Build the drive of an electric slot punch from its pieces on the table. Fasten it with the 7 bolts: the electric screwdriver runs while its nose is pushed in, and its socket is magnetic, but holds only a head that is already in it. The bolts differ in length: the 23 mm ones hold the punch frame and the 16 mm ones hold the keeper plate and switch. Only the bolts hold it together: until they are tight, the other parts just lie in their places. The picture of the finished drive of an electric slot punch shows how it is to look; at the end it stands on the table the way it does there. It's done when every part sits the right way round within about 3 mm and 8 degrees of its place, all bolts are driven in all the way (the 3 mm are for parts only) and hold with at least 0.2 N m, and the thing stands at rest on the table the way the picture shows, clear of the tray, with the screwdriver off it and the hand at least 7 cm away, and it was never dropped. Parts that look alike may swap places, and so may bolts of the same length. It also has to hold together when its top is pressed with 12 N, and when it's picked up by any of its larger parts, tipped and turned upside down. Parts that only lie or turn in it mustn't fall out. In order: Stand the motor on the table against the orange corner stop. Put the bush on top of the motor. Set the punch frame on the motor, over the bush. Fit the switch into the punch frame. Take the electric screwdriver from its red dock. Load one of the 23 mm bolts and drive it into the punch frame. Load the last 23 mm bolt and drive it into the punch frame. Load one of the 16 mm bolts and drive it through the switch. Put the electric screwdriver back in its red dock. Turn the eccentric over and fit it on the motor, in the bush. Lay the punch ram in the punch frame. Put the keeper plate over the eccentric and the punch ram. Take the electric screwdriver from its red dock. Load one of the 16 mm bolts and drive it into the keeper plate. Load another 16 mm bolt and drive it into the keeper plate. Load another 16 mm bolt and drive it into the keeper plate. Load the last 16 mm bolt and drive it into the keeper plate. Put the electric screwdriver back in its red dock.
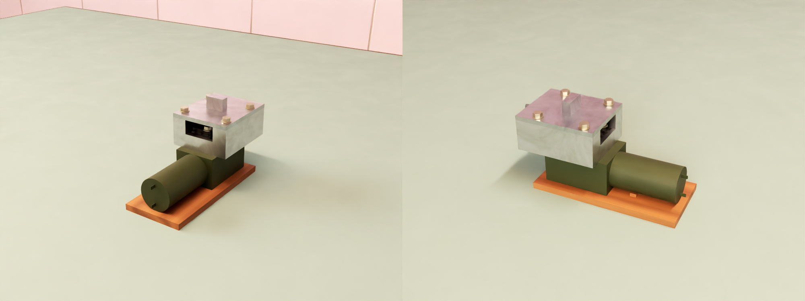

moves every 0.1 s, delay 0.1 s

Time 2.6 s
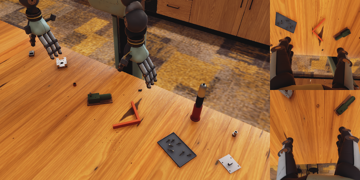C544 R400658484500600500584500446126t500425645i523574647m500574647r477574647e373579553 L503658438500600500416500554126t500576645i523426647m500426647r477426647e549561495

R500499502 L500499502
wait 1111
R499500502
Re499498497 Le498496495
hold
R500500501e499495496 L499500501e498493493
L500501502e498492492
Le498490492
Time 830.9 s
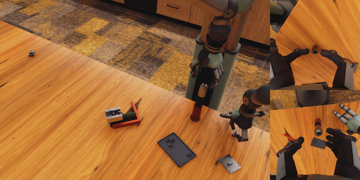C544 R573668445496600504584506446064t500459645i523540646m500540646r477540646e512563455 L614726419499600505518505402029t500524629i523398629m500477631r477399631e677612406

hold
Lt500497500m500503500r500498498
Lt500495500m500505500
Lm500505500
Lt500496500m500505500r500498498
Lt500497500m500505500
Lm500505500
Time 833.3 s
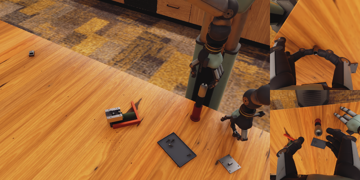C544 R573668445496600504584506446064t500459645i523540646m500540646r477540646e512563455 L614726419500600505517505402008t500515628i523418643m500490630r477419644e676612406

Rt500485503i500529500m500516503r500529500 Li500504502
Rt500475502i500543495m500523502r500543495 Lr500503501
Rt500473500i500546487m500528499r500546487 Li500502501
Ri500534485r500534485
Rm500512498r500518489
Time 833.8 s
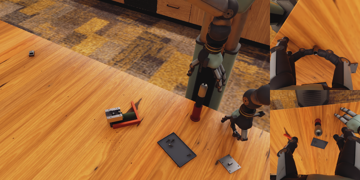C544 R573668445496600504584506446120t500432647i523590638m500570648r477591638e512563455 L614726419500600505517505402008t500515628i523422645m500490630r477422645e676612406

Rt500491498i500511492r500512491
Rt500495498i500507495
Ri500505496
hold
hold
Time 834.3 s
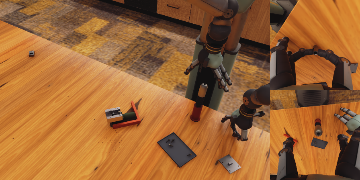C544 R573668445496600504584506446126t500425645i523601631m500574647r477603629e512563455 L614726419499600505517505402008t500515628i523422645m500490630r477422645e676612406

Ri500503498
hold
Ri500503497
Ri500501499
hold
hold
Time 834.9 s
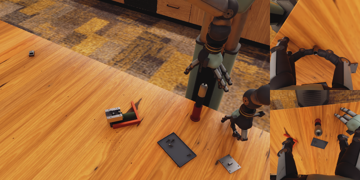C544 R573668445496600504584506446126t500424645i523603629m500574647r477603629e512563455 L614726419500600505517505402008t500515628i523422645m500490630r477422645e676612406

hold
hold
hold
hold
Lt500490494
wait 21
R499499502t500501500m500499500
R497498502501501498500 L500497501
R495497501502501495500t500502500m500498500 L499495501
R492496501504502491500m500499500 L499490501
R489494501507503487500t500507502i500497502m500490503r500499501 L498486500499501501500
R487492501509505483500t500516504i500494505m500476505r500496503 L493483496497504503500
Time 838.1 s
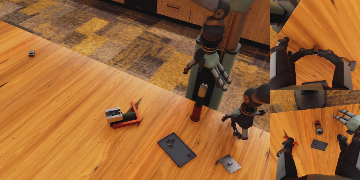C544 R570667445509599511582499443126t500427645i523602629m500571647r477603629e500565460 L614723418499600505517505402008t500515628i523422645m500490630r477422645e678611405

R485491501509506480500t500516504i500494505m500475505r500493506 L488482490496506506500
R483491501509506478500t500523504i500494505m500466502r500493505 L481482483494509510500
R483493501509507477500t500517501i500494505m500477499r500494505 L475483478492513513500
R484495501509507477500t500516500i500493505m500479497r500494505 L471484474490516515500
R483498502508508477500t500512497i500493504m500489496r500493504 L468486473488518517500
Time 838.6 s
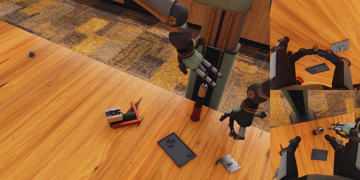C544 R562662445549584524570478432063t500451650i523593637m500532651r477594636e477575479 L602714408479598494496493400008t500515628i523422645m500490630r477422645e683605405

R483502502507509478500t500521493i500493504m500482491r500493505 L468488476488519519500
R483504502506510478500t500519494i500493504m500487493r500493504 L470489481488519519500e509495503
R483505502505510478500t500519494i500493504m500486493r500493504 L471489488488518519500
R482507502504511478500t500511495i500493504m500495497r500496503 L473490494488518519500
R482508502503513478500t500508495i500493504m500494495r500496502 L475491501488519519500
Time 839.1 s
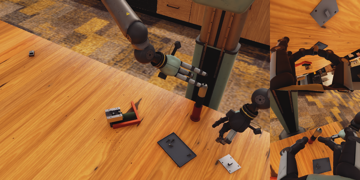C544 R554664445583553519543462418020t500475643i523583643m500513641r477584643e467589497 L585708398445582487469466411008t500515628i523422645m500490630r477422645e688603408

R481509503502515479500t500493495i500517489m500511489r500518487 L475489504487519519500
R481509503501516481500t500494488i500517489m500516490 L475489506488519519500
R480510503500517482500t500499489m500511493 L476489507488519519500
R480513503498519484500t500499492i500510492m500508498r500508493e499526541 L476489506488519519500
R480515504497521486500t500497500m500500499r500503497 L476489506488518519500
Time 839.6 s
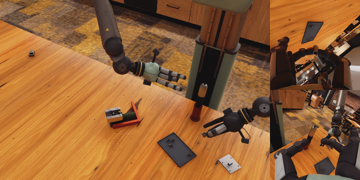C544 R543669445597520491501454411030t500475630i523598633m500523631r477601631e464605518 L571701400417556497459435436008t500515628i523422645m500490630r477422645e686608409

R479520504497522488500t500491509i500502498m500493497r500499501 L476489508488518519500
R480524504497522491500t500496509i500495504m500484493r500494505 L476489511489519518500
R482527503496522494500t500497503i500501499m500501501r500501500 L476489515489519518500
R486527501496520496500t500505493m500506502 L478489520488518518500
R493523497497516498500t500505492 L480490528488518518500
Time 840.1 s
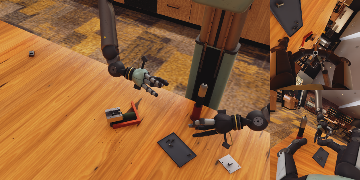C544 R532682446588504453460451422031t500470635i523600631m500519629r477601631e469619539 L557695408406526520468411468008t500515628i523422645m500490630r477422645e676616408

R501517494498512500500 L481490533489519518500
R509510491499507501500 L482490538489519518500
R514504489499503500500 L484490538489517517500
R514501490 L486491535491514514500
R512500492 L488492530493512511500
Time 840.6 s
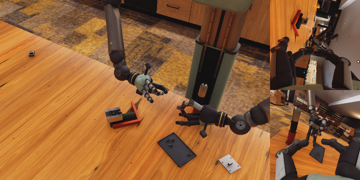C544 R536687441582502443451450428031t500474629i523602630m500524630r477602629e474626540 L548689427412504547492400494008t500515628i523422645m500490630r477422645e662623407

R509499495 L493494521495508508500
R506498497 L496496513497505505500
R503499499
hold
hold
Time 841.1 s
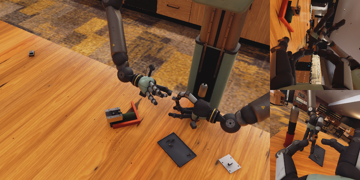C544 R538687439582502443451450428031t500474629i523602629m500524630r477602629e475627539 L545688433416499554500400499008t500515628i523422645m500490630r477422645e657624407

hold
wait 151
R501499500500500501500
R503500498
R506500496
R509499494499499501500
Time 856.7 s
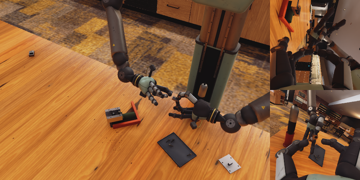C544 R540687438582503443452450428032t500474629i523602629m500524630r477602629e475627538 L545688433416499554500400499008t500515628i523422645m500490630r477422645e658624407

R510498493
R510499493500500501500
R508500495
R506499497
hold
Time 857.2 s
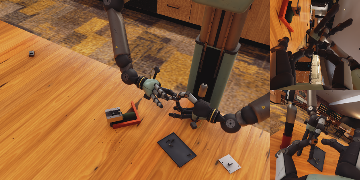C544 R544687434582504443453449428032t500474629i523602629m500524630r477602629e477628535 L545688433416499554500400499008t500515628i523422645m500490630r477422645e658624407

R502499500
Rt500502500m500499500
Rt500506500m500496500
hold
Rm500496500
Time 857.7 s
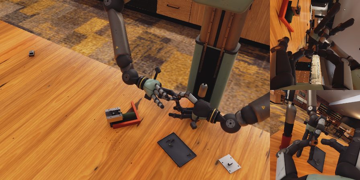C544 R544687434582504443453449428025t500478629i523602629m500521630r477602629e477629535 L545688433416499554500400499008t500515628i523422645m500490630r477422645e658624407

Rt500503500m500496500
Rm500496500
Rt500502500m500496501
Rt500503500m500496501
Rt500504500m500495500
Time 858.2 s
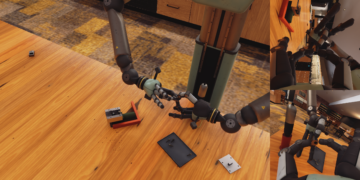C544 R544687434582504443453449428015t500482629i523602629m500515631r477602629e477629535 L545688433416499554500400499008t500515628i523422645m500490630r477422645e658624407

Rt500504500m500495500
Rt500500499m500497498
Rt500504497i500497503m500491495r500496503
Rt500508494i500494505m500485490r500494505
Rt500510493m500483489r500494505
Rt500511494i500494505m500483490r500494505
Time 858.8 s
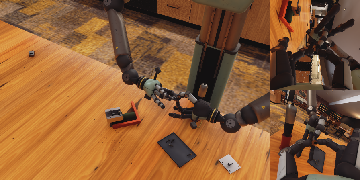C544 R544687434582504443453449428012t500483628i523598633m500513630r477598633e477629535 L545688433416499554500400499008t500515628i523422645m500490630r477422645e657624407

Ri500494505r500494505
Ri500493505r500493505
Rr500493504
Ri500496503r500494504
Ri500495503r500494504
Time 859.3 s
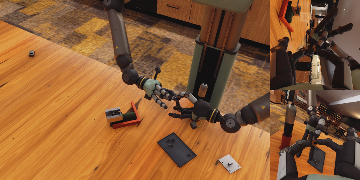C544 R544687434582504443453449428012t500483628i523590639m500513630r477588640e477629535 L545688433416499554500400499008t500515628i523422645m500490630r477422645e657624407

Rr500493504
Ri500498501r500496502
Ri500498501
Ri500497501r500498501
Rr500497501 Lt500494497m500510495
Ri500497501 Lt500499500m500501500
Ri500496502 Lt500501500m500499500
Ri500495502r500497501
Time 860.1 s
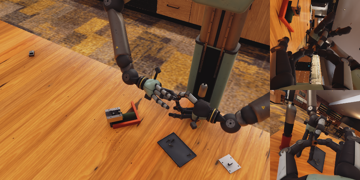C544 R544687434582504443453449428012t500483628i523582643m500513630r477580644e477629535 L545688433416499554500400499009t500516629i523422645m500489631r477422645e658624407

Rr500498501 Lt500501499m500500499
Lt500501499m500500499
Lt500505500m500496499
Lt500509501i500488494m500490499r500488494
Lt500508501i500484491m500490500r500486492
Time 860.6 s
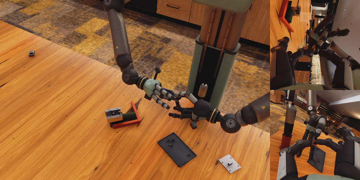C544 R544687434582504443453449428012t500483628i523577645m500513630r477578645e477629535 L545688433416499554500400499018t500520628i523421645m500484630r477421644e658624407

Lt500504500i500485491m500494500r500483490
Lt500499500i500489492m500499501r500485490
Lt500498500i500489492r500488492
L502499500i500491493r500493494
L504499499
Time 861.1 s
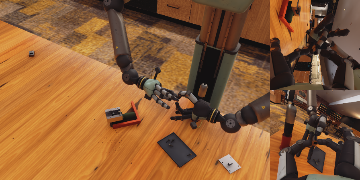C544 R544687434582504443453449428012t500483628i523577645m500513630r477578645e477629535 L546688433416499554500400499026t500523629i523400632m500479631r477399631e658624407

L508500496r500497497
L513500493
L517499490r500496496
L518499490r500496496
L516499491
